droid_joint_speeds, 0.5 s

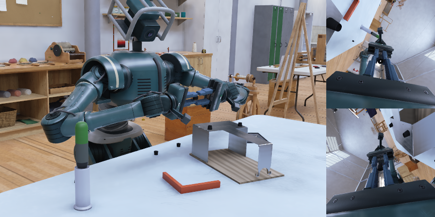R joints 41 61 -38 116 -30 50 -143, 397 -106 233, 0 100 0, -28 0 -96, 16. L joints 67 37 -70 113 -45 22 -131, 403 -78 231, 0 -100 0, 28 0 96, 26. Torso joints 255. Base. Camera 1180 -1194 465, -63 75 -20, 76 65 2

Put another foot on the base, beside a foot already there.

[-0.02, -0.01, 0.01, 0.00, 0.01, 0.00, -0.02, 0.73, 0.00, 0.00, 0.00, 0.00, 0.00, 0.00, 0.00, 0.91, 0.000, 0.000, 0.000, 0.000]
